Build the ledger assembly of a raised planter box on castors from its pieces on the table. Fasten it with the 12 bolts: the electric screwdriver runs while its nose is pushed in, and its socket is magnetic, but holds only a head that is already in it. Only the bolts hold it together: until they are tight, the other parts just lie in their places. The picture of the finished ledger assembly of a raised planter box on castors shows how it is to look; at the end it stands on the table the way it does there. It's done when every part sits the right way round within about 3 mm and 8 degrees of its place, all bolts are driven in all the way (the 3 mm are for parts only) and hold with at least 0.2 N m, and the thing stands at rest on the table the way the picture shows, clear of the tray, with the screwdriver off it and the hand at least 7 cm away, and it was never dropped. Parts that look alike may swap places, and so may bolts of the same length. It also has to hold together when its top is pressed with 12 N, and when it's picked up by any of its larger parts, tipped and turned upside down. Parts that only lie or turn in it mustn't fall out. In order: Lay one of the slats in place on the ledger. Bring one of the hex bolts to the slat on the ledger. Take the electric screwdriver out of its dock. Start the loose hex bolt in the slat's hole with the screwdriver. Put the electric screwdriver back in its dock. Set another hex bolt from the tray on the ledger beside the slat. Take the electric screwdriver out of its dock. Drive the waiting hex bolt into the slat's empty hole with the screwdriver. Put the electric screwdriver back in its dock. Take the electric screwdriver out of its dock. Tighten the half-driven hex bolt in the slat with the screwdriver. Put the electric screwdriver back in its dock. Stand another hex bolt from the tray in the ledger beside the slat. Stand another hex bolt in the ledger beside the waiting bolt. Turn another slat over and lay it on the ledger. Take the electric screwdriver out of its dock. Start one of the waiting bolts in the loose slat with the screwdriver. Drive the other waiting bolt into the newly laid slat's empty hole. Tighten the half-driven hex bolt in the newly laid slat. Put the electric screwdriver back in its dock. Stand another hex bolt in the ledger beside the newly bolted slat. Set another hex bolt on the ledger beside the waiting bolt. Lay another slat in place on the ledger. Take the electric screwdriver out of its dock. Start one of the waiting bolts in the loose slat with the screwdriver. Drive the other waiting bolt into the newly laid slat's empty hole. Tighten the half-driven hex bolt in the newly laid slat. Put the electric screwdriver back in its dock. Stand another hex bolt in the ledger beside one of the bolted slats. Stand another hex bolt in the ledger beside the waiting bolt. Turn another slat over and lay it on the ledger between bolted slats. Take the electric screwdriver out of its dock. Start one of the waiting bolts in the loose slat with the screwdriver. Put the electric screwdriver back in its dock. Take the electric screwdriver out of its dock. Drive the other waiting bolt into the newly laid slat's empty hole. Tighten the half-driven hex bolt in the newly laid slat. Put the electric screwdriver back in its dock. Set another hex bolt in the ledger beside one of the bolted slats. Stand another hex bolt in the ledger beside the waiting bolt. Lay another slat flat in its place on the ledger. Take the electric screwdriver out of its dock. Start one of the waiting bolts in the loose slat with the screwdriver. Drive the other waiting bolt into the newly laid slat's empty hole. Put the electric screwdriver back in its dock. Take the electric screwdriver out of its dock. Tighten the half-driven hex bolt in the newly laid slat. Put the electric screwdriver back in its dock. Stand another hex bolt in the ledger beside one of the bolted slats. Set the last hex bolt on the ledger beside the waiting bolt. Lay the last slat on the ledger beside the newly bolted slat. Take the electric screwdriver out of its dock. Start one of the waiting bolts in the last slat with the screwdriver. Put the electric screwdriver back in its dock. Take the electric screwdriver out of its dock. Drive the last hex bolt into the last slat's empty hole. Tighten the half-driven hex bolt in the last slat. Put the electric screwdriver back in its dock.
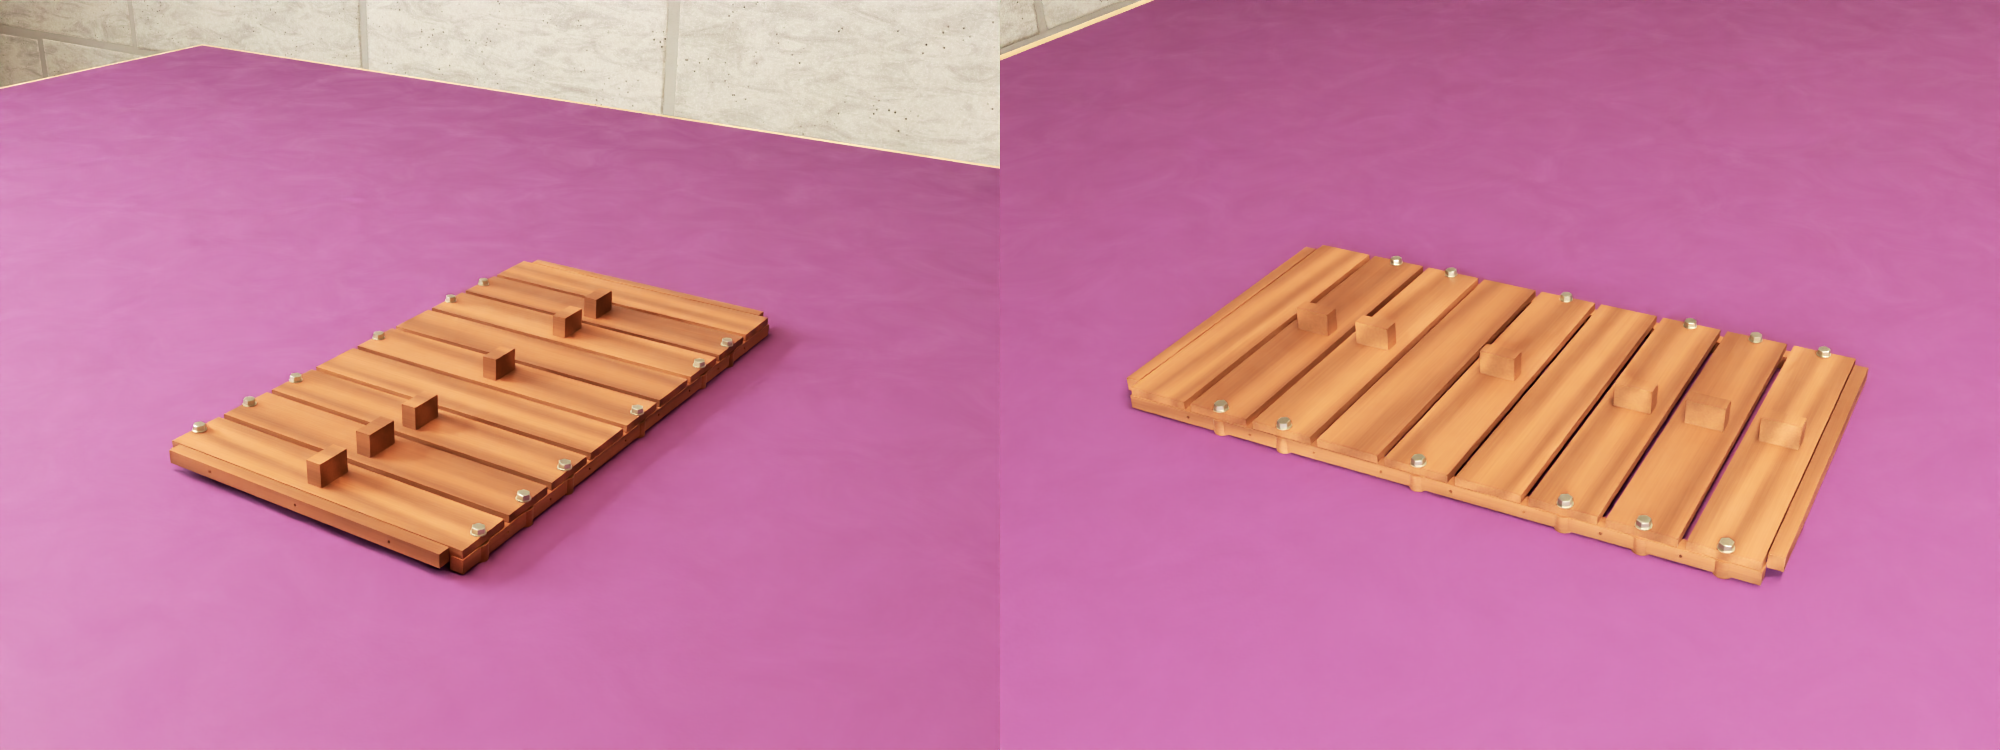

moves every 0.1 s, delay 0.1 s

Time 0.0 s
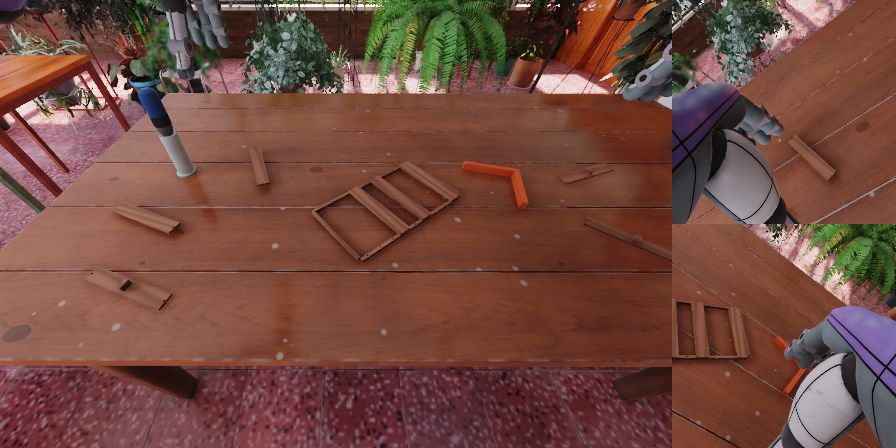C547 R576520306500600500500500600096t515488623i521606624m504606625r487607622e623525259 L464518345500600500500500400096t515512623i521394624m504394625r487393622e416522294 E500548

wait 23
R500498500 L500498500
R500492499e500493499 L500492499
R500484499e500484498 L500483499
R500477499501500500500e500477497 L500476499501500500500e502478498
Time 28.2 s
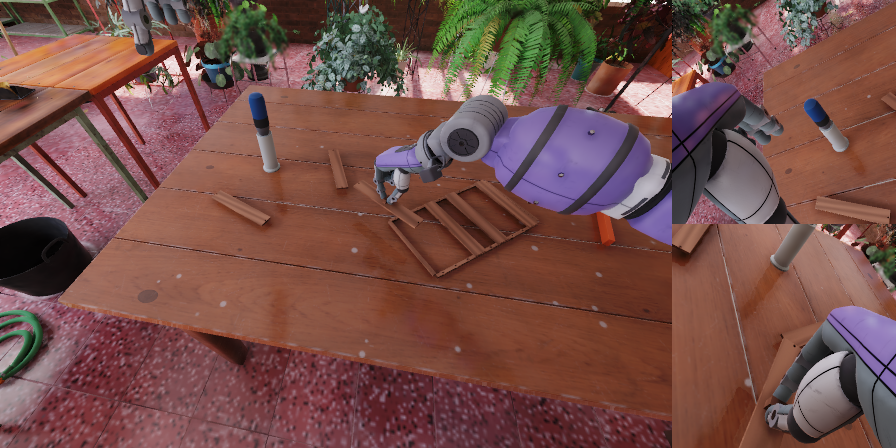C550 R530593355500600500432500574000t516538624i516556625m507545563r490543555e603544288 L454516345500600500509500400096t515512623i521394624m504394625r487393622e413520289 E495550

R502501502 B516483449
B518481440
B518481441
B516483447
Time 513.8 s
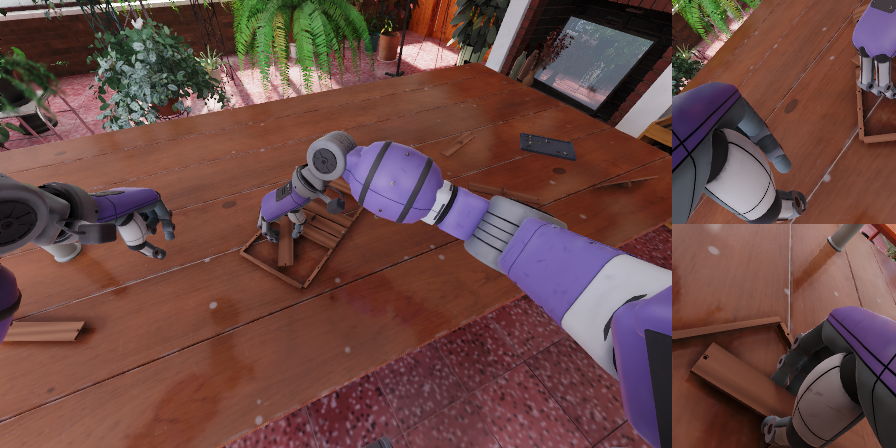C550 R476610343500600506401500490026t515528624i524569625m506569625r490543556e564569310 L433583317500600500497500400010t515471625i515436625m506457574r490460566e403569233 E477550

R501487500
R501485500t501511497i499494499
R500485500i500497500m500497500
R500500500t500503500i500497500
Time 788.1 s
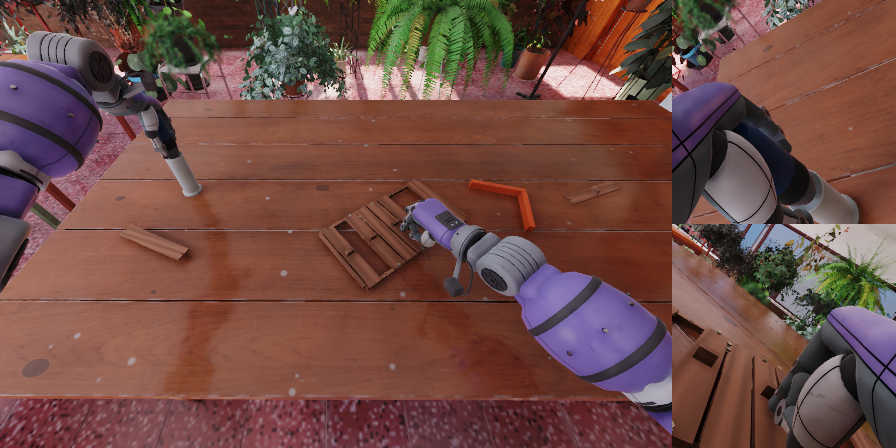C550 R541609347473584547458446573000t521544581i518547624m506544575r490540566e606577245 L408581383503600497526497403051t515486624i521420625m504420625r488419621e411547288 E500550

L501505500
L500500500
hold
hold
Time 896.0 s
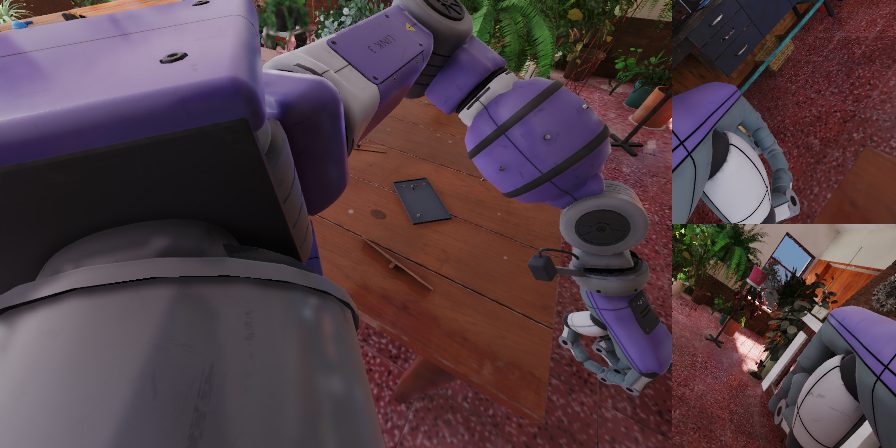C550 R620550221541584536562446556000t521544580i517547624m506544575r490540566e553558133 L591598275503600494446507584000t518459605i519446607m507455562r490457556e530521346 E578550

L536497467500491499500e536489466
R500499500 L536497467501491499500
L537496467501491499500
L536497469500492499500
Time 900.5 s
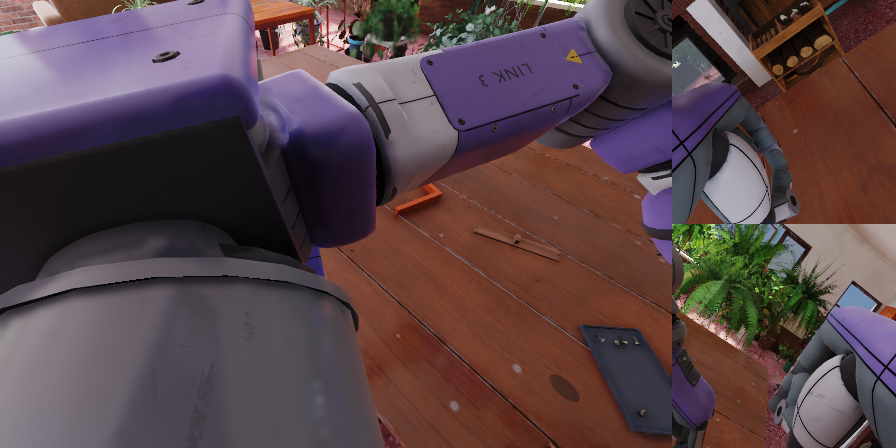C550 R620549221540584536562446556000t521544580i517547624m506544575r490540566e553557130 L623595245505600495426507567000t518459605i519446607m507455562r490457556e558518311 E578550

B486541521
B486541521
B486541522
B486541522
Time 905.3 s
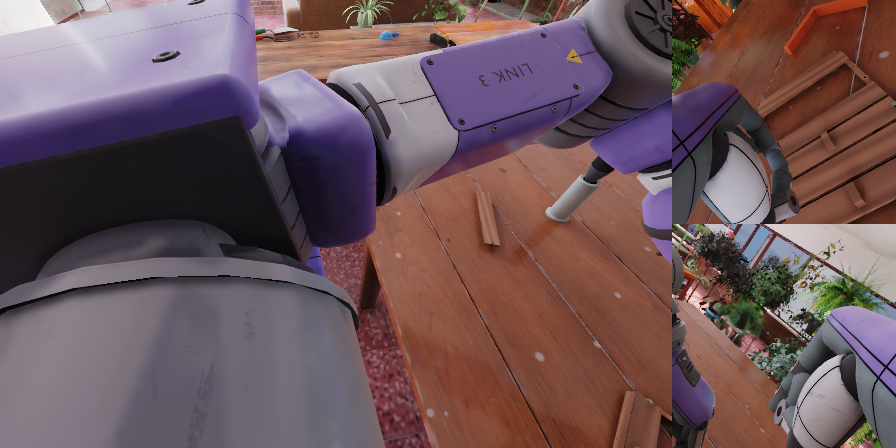C550 R620549221541584536562446556000t521544580i517547624m506544575r490540566e553557132 L623595245505600495426507567000t518459605i519446607m507455562r490457556e557518313 E578550

hold
hold
hold
hold
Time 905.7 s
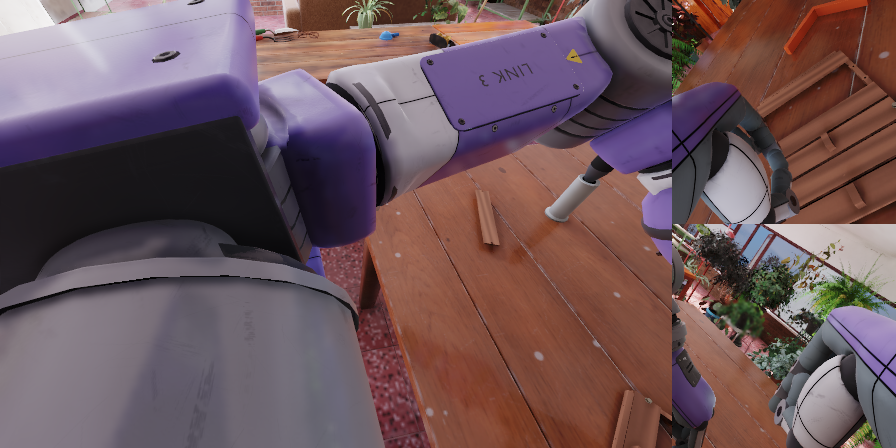C550 R620549221540584536562446556000t521544580i517547624m506544575r490540566e553557133 L623595245505600496426507567000t518459605i519446607m507455562r490457556e557518314 E578550

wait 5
E493500
Lt499497498 E474500
E447500
E416500
E388500
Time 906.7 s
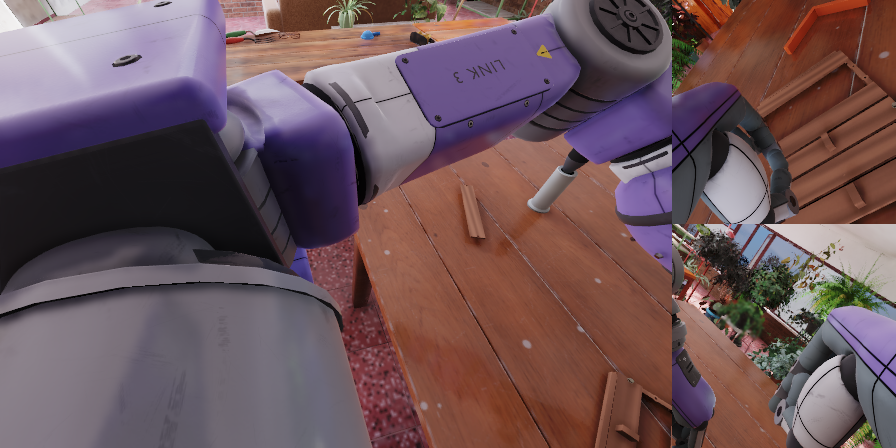C550 R621549232537584540557446562000t521544580i517547624m506544575r490540566e562557138 L622595256506600496421507560000t517459605i519446607m507455562r490457556e550518318 E573550

E364500
E346500
E338500
E336500
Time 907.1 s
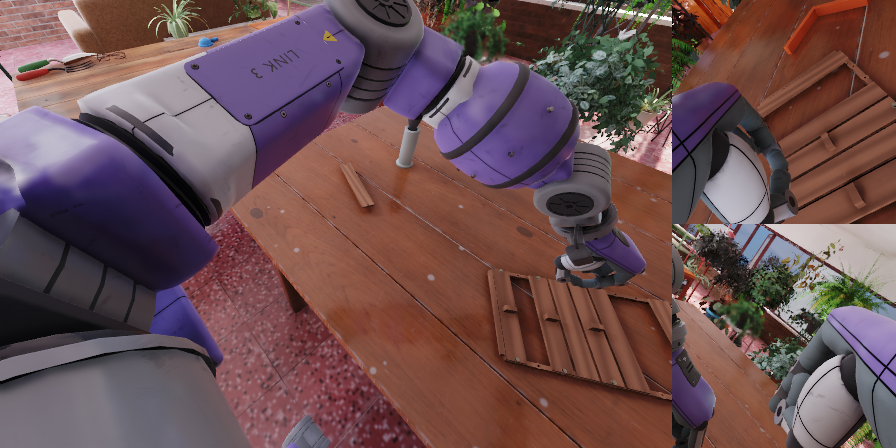C550 R606549292512584553518446582000t521544580i517547624m506544575r490540566e603557181 L595595313507600499401507512000t517459605i519446607m507455562r490457556e501518330 E542550

E342500
E356500
Lt501497498 E377500
E405500
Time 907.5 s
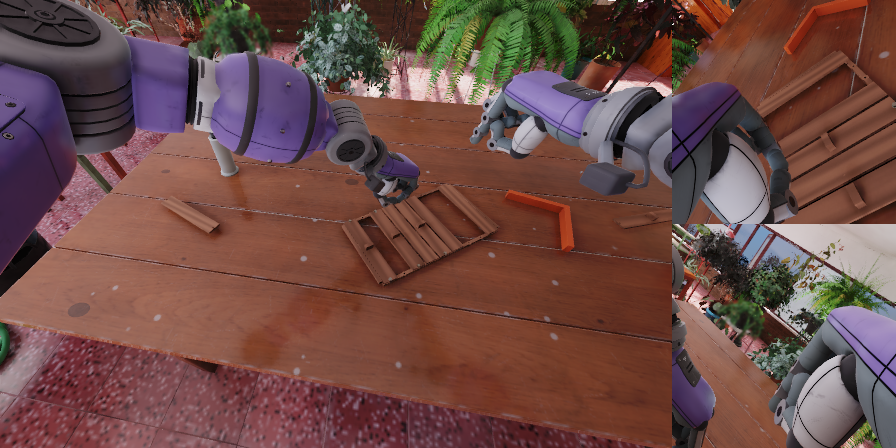C550 R547549344476584549462446575000t521544580i517547624m506544575r490540566e615557256 L525595353506600504416507447000t517459605i519446607m507455562r490457556e441518307 E503550

E437500
hold
hold
hold
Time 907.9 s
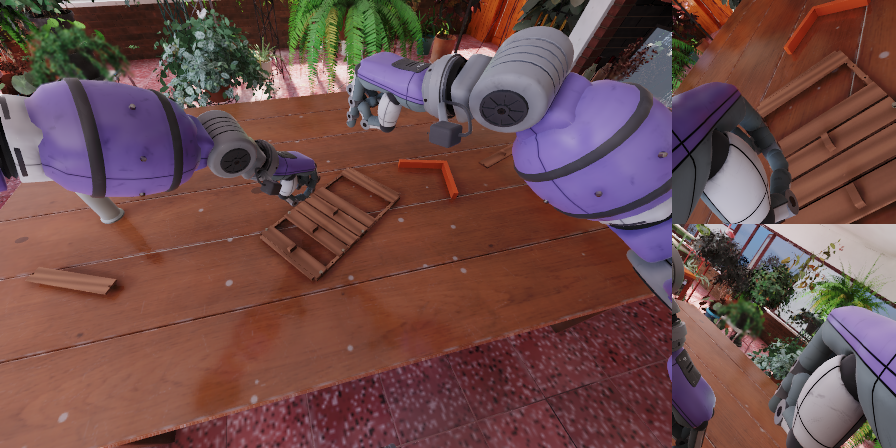C550 R508549353461584538439446558000t521544580i517547624m506544575r490540566e602557291 L484595354504600506438507422000t517459605i519446607m507455562r490457556e421518283 E484550

hold
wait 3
L500499500
L499496501
L498499504500501500500
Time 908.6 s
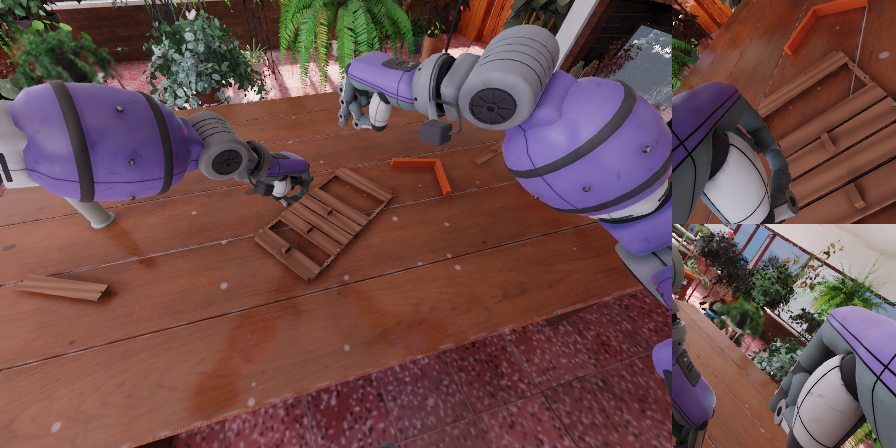C550 R507549353460584537439446557000t521544580i517547624m506544575r490540566e601557293 L482594354504600506439507421000t517459605i519446607m507455562r490457556e420518281 E483550

L495516508500502500500
L494531510
L494531510500502500500
L496522507
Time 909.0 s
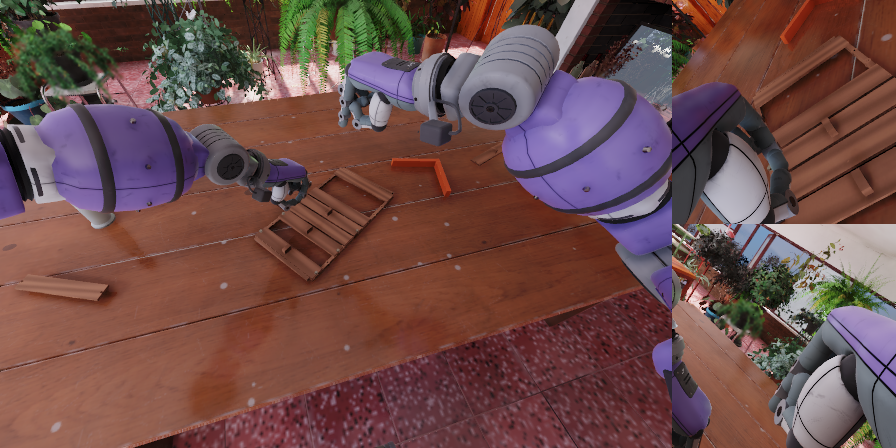C550 R507549353460584537439446557000t521544580i517547624m506544575r490540566e601557293 L481600356504600505438507422000t517459605i519446607m507455562r490457556e421524282 E483550

L498511503
hold
hold
hold
hold
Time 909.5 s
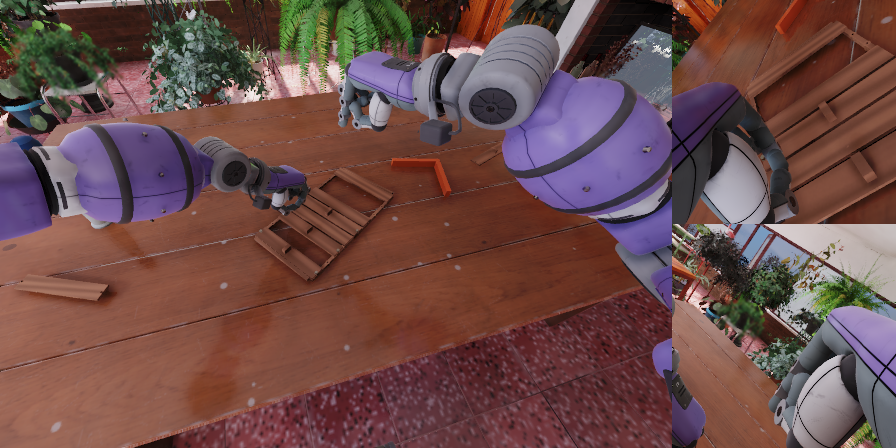C550 R507549353460584537439446557000t521544580i517547624m506544575r490540566e601557293 L479606358504600505437507423000t517459605i519446607m507455562r490457556e422530283 E483550

hold
L499501500
L499503501
L500504501
L501504500
L500505499
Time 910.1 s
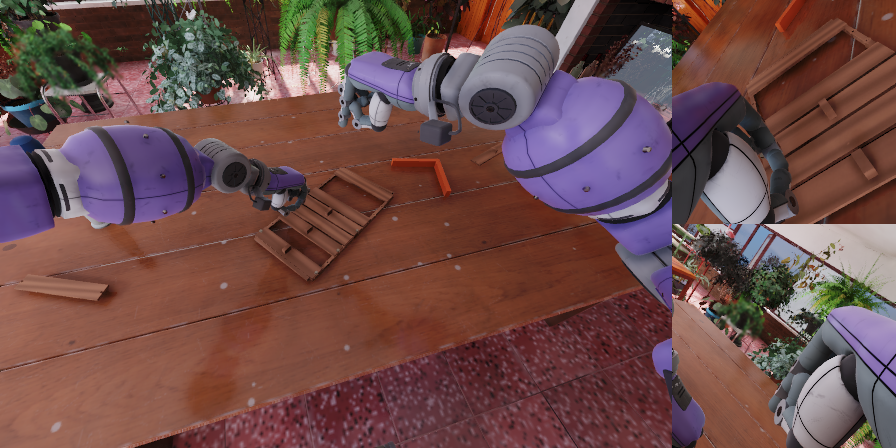C550 R507549353460584537439446557000t521544580i517547624m506544575r490540566e601557293 L479607358504600505437507423000t517459605i519446607m507455562r490457556e422531283 E483550

L499505499
L499505500
L500505500
L501504500e503499502
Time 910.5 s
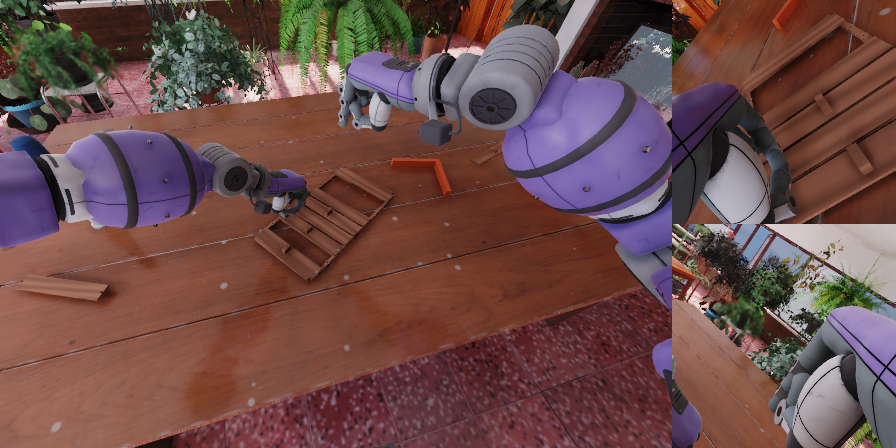C550 R507549353460584537439446557000t521544580i517547624m506544575r490540566e601557293 L479609358504600505437507423000t517459605i519446607m507455562r490457556e423532282 E483550

L500504501
L500502501t500498499i500502499
Lt500501500i500499500
hold
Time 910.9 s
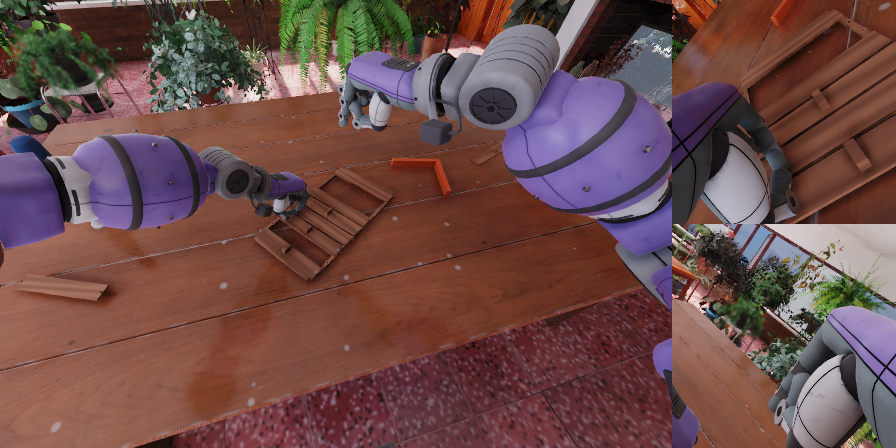C550 R507549353460584537439446557000t521544580i517547624m506544575r490540566e601557293 L479611358504600505437507423000t517459605i519446607m507455562r490457556e423532283 E483550

Lt500502500i500498500
Lt500503500i500497500m500501503r500501503
Lt500503501m500502507r500501505
Li499498501m500502508r500501505
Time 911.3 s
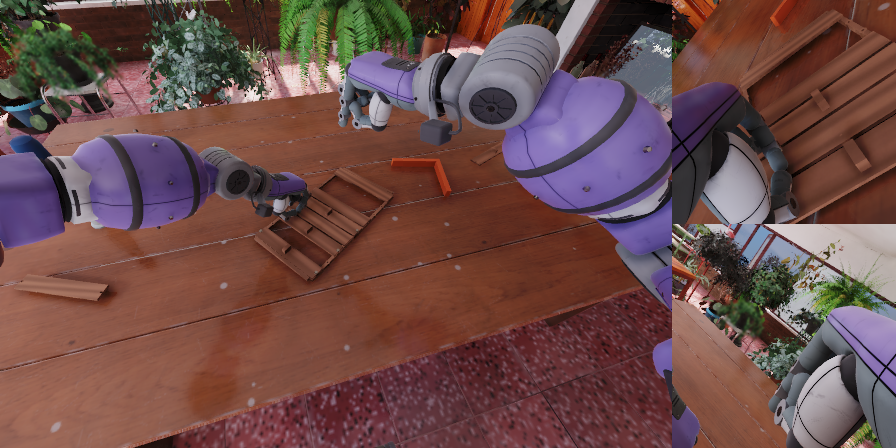C550 R507549353460584537439446557000t521544580i517547624m506544575r490540566e601557293 L479611358504600505437507423000t517461605i519445607m507455562r490457556e423532283 E483550

Lm500501507r500501506
L500501500m500500502r500501505
L500503500m500500502r500501504
L500504500m500500502
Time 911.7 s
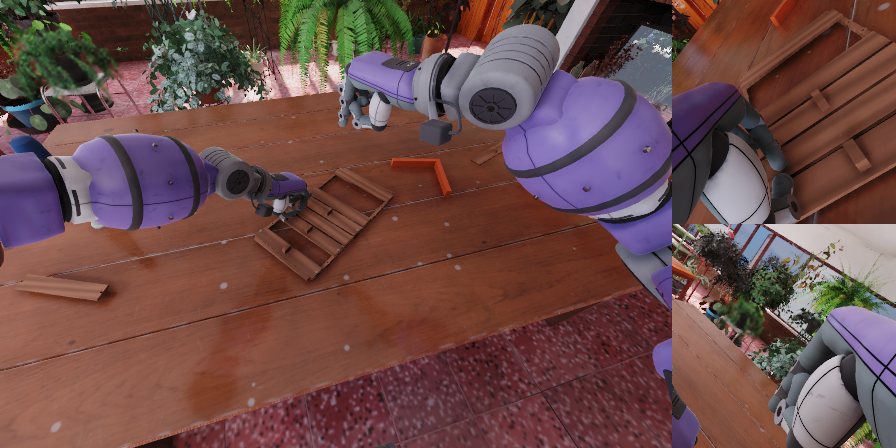C550 R507549353460584537439446557000t521544580i517547624m506544575r490540566e601557293 L479611358504600505437507423000t517463606i518442608m507457571r490459563e423532283 E483550

L500503500
L500500500r500500501
Lt500501501m499499501
hold
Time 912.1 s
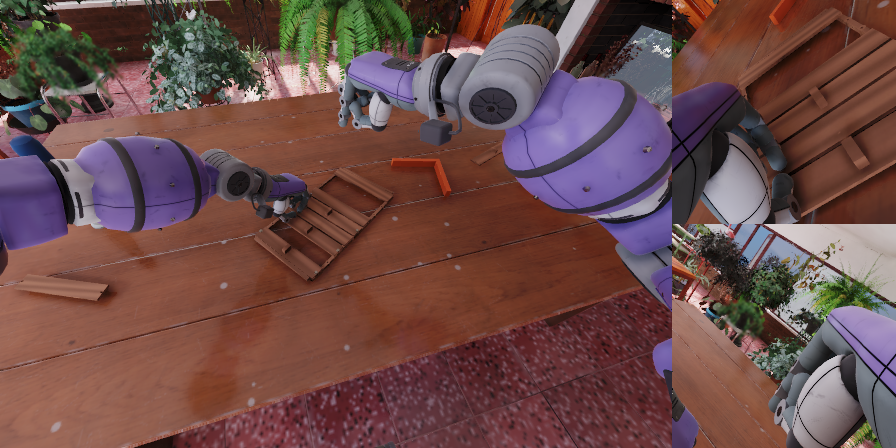C550 R507549353460584537439446557000t521544580i517547624m506544575r490540566e601557293 L479612358504600505437507423000t517463606i518442608m507457573r490459566e424533283 E483550

hold
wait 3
L500500499499499500500
hold
hold
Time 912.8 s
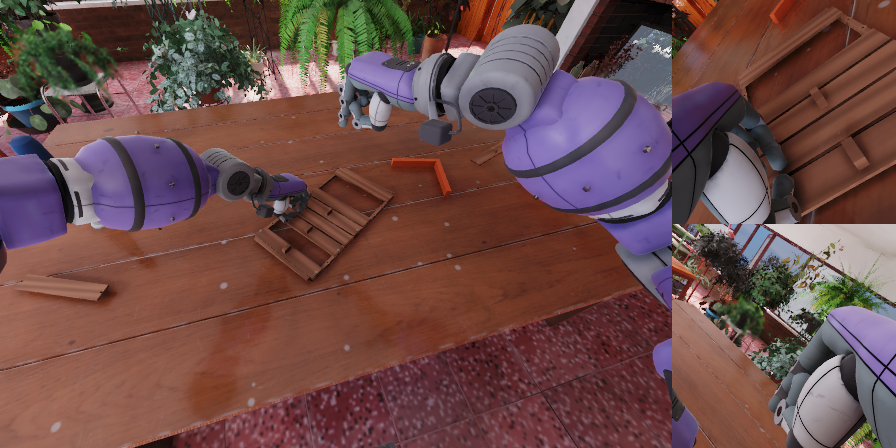C550 R507549353460584537439446557000t521544580i517547624m506544575r490540566e601557293 L479612358504600505438506422000t517464606i518442608m506457574r490459566e424533283 E483550

Lt501500500
L500500501
L501500502
L502500502
hold
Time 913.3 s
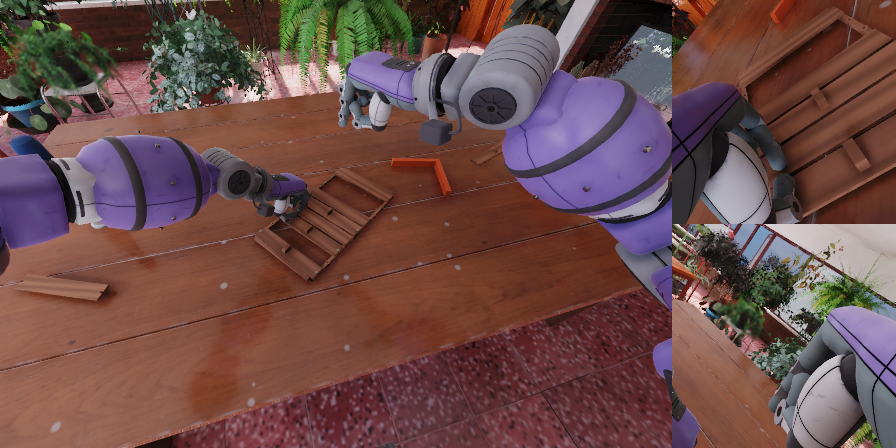C550 R507549353460584537439446557000t521544580i517547624m506544575r490540566e601557293 L480612359504600504438506422000t518464606i518442608m506457574r490459566e424533283 E483550

L499500499t499500500
L496500497
L496500496
hold
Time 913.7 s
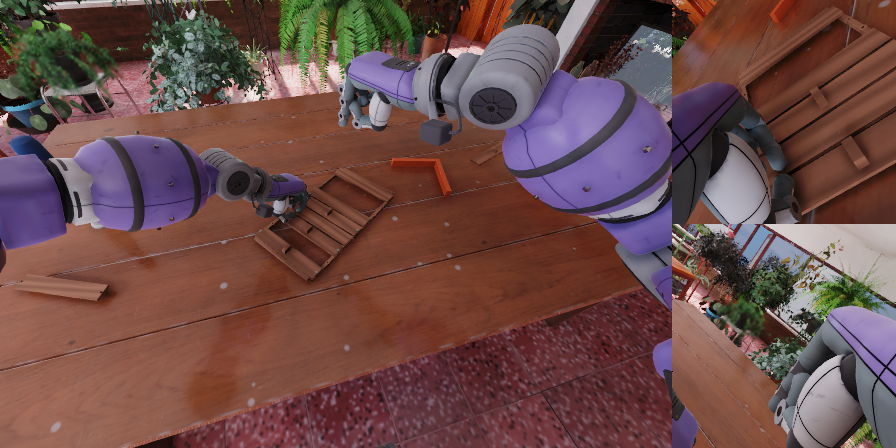C550 R507549353460584537439446557000t521544580i517547624m506544575r490540566e601557293 L479612358504600505438506422000t517464606i518442608m506457574r490459566e423533283 E483550

L501500501
L503500503
L503500503
hold
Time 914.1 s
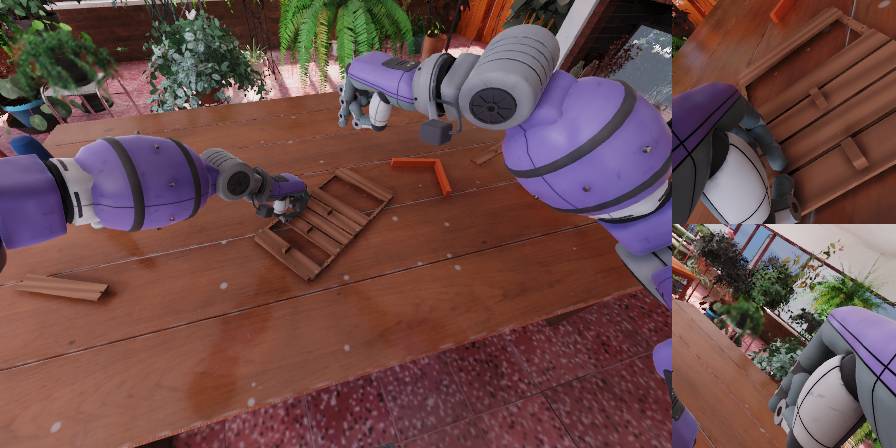C550 R507549353460584537439446557000t521544580i517547624m506544575r490540566e601557293 L479612358504600505438506422000t517464606i518442608m506457574r490459566e423533283 E483550

L500500500
L499500499t500501500i500499500
L498496499
L499492499t500502500i500499500
